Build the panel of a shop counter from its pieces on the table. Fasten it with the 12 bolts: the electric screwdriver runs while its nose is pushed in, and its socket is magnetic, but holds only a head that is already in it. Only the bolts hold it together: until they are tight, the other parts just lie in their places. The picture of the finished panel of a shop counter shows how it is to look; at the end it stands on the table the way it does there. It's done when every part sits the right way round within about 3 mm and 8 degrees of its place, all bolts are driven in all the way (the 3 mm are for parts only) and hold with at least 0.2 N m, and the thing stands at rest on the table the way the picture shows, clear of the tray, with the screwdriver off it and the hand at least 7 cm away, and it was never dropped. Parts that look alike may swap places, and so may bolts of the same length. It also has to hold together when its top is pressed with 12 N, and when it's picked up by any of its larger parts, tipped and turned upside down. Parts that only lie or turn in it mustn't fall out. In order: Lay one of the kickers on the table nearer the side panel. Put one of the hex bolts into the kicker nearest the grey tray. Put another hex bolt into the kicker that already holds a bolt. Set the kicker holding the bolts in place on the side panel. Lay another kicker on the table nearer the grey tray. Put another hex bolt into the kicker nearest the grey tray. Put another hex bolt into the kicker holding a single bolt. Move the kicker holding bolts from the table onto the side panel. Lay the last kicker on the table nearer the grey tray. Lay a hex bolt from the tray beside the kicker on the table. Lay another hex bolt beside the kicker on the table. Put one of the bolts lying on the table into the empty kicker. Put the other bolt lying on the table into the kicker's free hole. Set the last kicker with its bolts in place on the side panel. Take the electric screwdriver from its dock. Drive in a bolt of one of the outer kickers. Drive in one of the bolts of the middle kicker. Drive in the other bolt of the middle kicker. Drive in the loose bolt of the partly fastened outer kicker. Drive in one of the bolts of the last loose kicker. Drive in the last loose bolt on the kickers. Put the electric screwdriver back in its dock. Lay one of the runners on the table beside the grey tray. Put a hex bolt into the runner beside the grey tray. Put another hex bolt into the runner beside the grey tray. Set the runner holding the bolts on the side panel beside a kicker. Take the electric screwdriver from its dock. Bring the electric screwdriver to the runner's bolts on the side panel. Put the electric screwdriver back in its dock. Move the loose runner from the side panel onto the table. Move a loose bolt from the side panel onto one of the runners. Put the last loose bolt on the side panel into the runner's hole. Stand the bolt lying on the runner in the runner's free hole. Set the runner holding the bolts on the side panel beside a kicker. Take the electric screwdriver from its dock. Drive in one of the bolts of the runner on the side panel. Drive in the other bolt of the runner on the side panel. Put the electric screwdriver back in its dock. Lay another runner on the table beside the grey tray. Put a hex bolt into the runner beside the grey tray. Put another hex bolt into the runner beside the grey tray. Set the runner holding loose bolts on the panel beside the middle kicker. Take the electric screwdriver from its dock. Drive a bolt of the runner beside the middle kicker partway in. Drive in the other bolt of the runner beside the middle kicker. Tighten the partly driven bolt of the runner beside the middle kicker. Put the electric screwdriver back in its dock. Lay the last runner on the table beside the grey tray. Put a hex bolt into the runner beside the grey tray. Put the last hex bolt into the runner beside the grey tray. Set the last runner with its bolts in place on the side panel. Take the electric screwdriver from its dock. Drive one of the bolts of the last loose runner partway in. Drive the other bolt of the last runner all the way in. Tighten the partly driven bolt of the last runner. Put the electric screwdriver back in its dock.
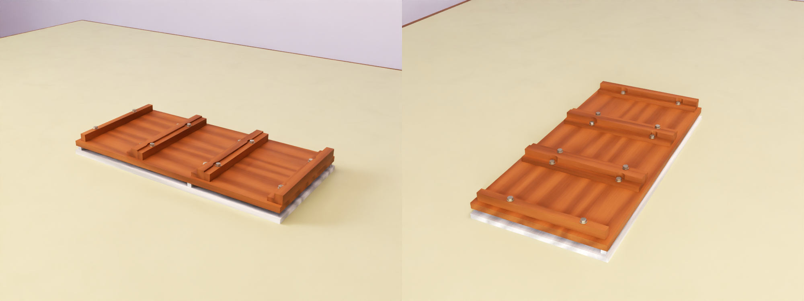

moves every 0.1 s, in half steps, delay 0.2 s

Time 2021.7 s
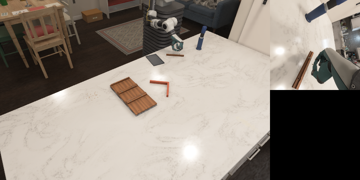C542 R581698585487588455598506484000t518539606i519552608m507543571r490541564l479540558e535672679

hold
hold
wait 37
R499496503498500501500
R497498504495500503500
R492500506490500502500
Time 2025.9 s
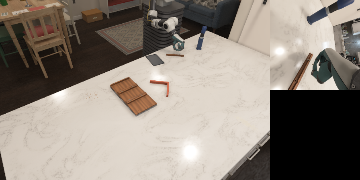C542 R583698585488588454599506487000t518539606i519552608m507543571r490541564l479540558e535672678

R483506510481500502500
R472510511473500504500
R465514514467498504500
R465514514462498504500
R463516515460498505500
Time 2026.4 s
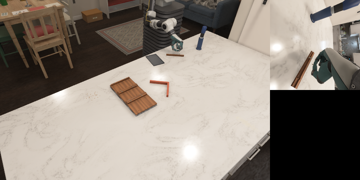C542 R578699586486580442599507486000t518539606i519552608m507543571r490541564l479540558e528676686

R464514512460498505500
R465514510463498506500
R471512509467498504500
R482508508478498504500
R488504508486500502500
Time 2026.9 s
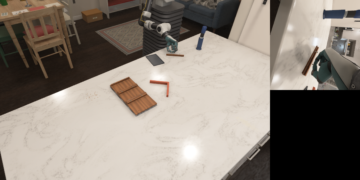C542 R569703587485557419599506486000t518539606i519552608m507543571r490541564l479540558e516680699

R495500504492500502500
hold
hold
hold
hold
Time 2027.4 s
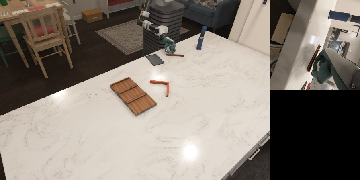C542 R567704588485549414599506486000t518539606i519552608m507543571r490541564l479540558e515681702

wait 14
R501498502
R499500503
R499502503
R500502504
R502500504
hold
R503498501
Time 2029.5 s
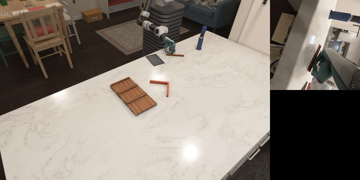C542 R567705588485549414599506486000t518539606i519552608m507543571r490541564l479540558e515681702

R501498497
R501498497
hold
R501500502
R501500506
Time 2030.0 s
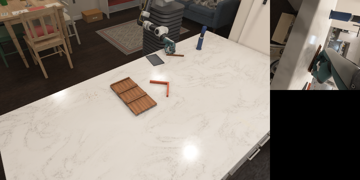C542 R567705587485549414599506486000t518539606i519552608m507543571r490541564l479540558e516681702

R501500506
hold
R501498502
hold
hold
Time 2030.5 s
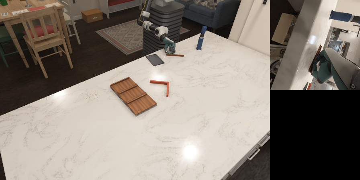C542 R567706588485549414599506486000t518539606i519552608m507543571r490541564l479540558e516681702

hold
hold
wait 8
Ri500499500
Rt500499500i500501500
Rt500497500i500503500
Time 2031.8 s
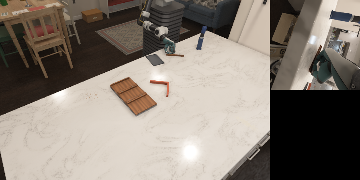C542 R567706588485549414599506486000t518539606i519552608m507543571r490541564l479540558e516681702

Rt500494500i499505500
Rt500497500i499506500m500500501r500500501l500500501
Rm500500502
hold
Rl500499501
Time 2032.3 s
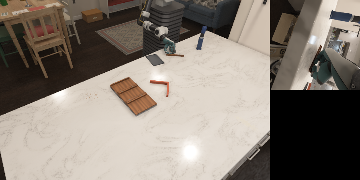C542 R567706588485549414599506486001t517535606i518558608m507543572r490541565l479540559e516681702

R502494504
R502492504
R502484508r500500501
R501474511t500495500i499505500
R501466513501504497500t500492501i499508500m500500501
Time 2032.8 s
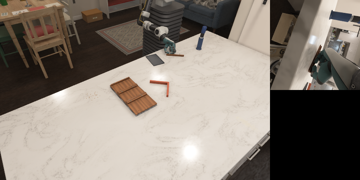C542 R568705588485550414599506486001t517535606i518559608m507543574r490541565l478539560e515681702

R501466511504508494500
R502472508507514490500t500496500
R501478506509520487500
R502486504511526482500
R500492504513530481500
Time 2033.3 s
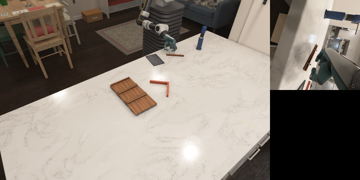C542 R567699590482553417598502480013t517527607i517567608m507543574r490541566l478539560e515681702

R500496504515532480500
R500496504514534478500
R499498503514534478500
R497496504513532481500
R498496505513532481500
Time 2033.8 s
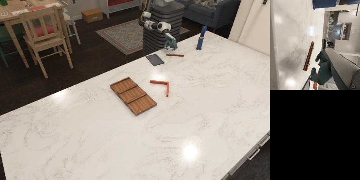C542 R567699591471568432587488452013t518527607i517567608m507543574r490541566l478539560e521683702

R500496504514532478500
R499496503514532478500
R498496501515532480500
R496496502515532480500
R497496504514534478500
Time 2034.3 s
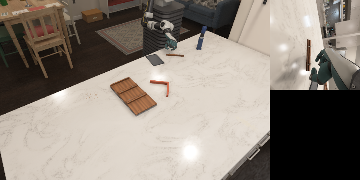C542 R566699592469579448570482431013t518527607i517567608m507543574r490541566l478539560e527684700

R495496504514534478500
R495496504515532480500
R495498504515532480500
R495498504515532480500
R495498504514532478500
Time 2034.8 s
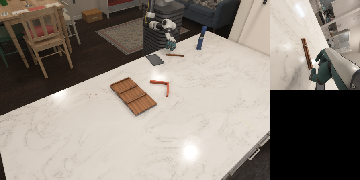C542 R565700593472590467545482412013t518527607i517567608m507543574r490541566l478539560e531683697

R496496502512532479500
R495498504513532481500
R495498504515532480500
R494496505515532480500
R493496503515532480500
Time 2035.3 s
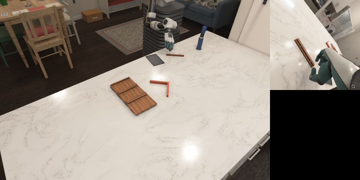C542 R564701595483597485516488402013t518527607i517567608m507543574r490541566l478539560e533681693

R495498503513530481500
R495498503512526483500
R497498504508518488500
R499494503505512491500
hold
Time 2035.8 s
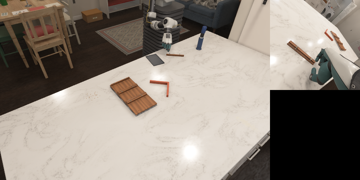C542 R563701595497600499490499401013t518527607i517567608m507543574r490541566l478539560e533679689

hold
hold
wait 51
R505496497
R516496492
R534496482
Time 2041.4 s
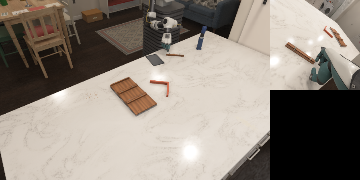C542 R563701595500600500486500401013t518527607i517567608m507543574r490541566l478539560e534679688

R550500475502500499500
R557508471
R554516475503500501500
R541522483
R526524490
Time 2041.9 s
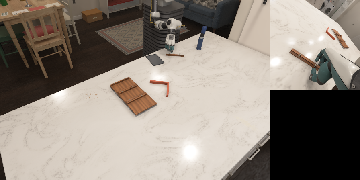C542 R573703590500600502486502401013t518527607i517567608m507543574r490541566l478539560e548677684

R513524499
R505518502
R501512502
hold
R501500502
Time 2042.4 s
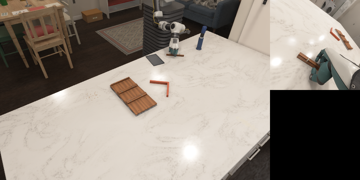C542 R578709588499600502486502401013t518527607i517567608m507543574r490541566l478539560e552676684

Rt500502500i500497500
Rt500505500i501495500
Ri501495500
Ri501495500
Rt500502500i500495500
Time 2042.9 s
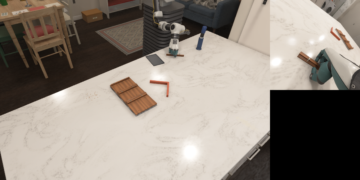C542 R578710588499600502486502401007t518531607i518563608m507543574r490541566l478539560e552676684

Rt500498499i500499499
Rt500501498i500497498m500500498r500500498l501501498
Rt501503498i501496497m500500497r500500497
Rm500500497l501500497
Rt501505499i501494498m500500497r500500497l501500497
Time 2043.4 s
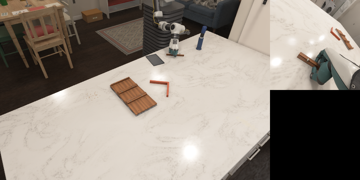C542 R578709588500600502486502401006t518531606i518561608m507543572r490541564l479540558e552676684

Rt500504498m500500497r500500497
Rm500500497r500500497l500500498
Rm500500497r500500497l500500498
Rm500500497l500500498
Rm500500497r500501497l500501498
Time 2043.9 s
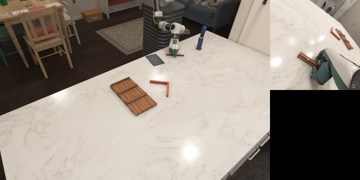C542 R578709588500600502486502401005t518532606i518561608m507543568r490540560l479539554e552676684

Rm500500497l500501498
hold
Rm500501498r499501498l500501499
Rl500501499
Rm500501499r499501499
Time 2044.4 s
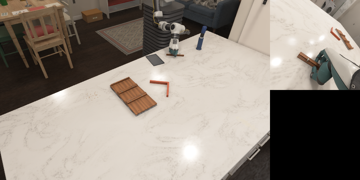C542 R578709588500600502486502401005t518532606i518561608m507544564r490542557l479541552e552676684

Rr500501499
hold
hold
R501496502
R500490500
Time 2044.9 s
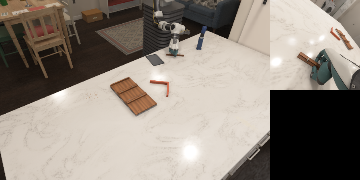C542 R578709588500600502486502401006t518532606i518561608m507545563r490543556l478541551e552676684

R498482501
R499472503
R499468503
R501468502
R501476502
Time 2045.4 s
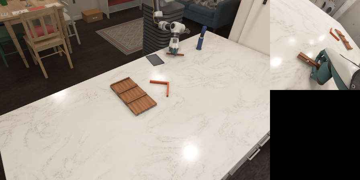C542 R578706588500600502486502401006t518532606i518561608m507545563r490543556l478541551e551676684

R501484502
R501492502502500499500i501494496
R501494502
hold
Ri501494497
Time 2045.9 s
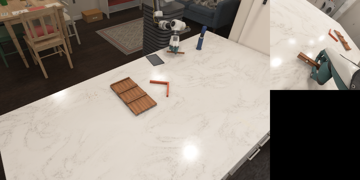C542 R578703587500600503486503401006t518532606i518561608m507545563r490543556l478541551e552675682

hold
hold
hold
hold
hold
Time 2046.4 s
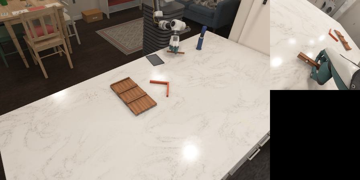C542 R578703588500600503486503401006t518532606i518561608m507545563r490543556l478541551e552675682

hold
hold
hold
hold
hold
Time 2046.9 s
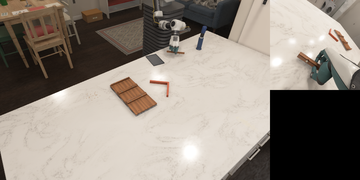C542 R578703588500600503486503401006t518532606i518561608m507545563r490543556l478541551e552675682

hold
hold
hold
hold
hold
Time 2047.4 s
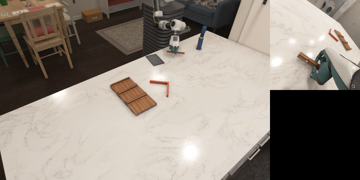C542 R578703588500600503486503401006t518532606i518561608m507545563r490543556l478541551e552675682

hold
hold
hold
hold
hold
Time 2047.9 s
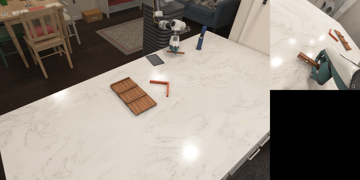C542 R578703588500600503486503401006t518532606i518561608m507545563r490543556l478541551e552675682

hold
hold
hold
hold
hold
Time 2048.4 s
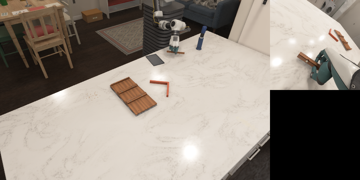C542 R578703588500600503486503401006t518532606i518561608m507545563r490543556l478541551e552675682

Rt499504498
hold
hold
hold
hold
hold
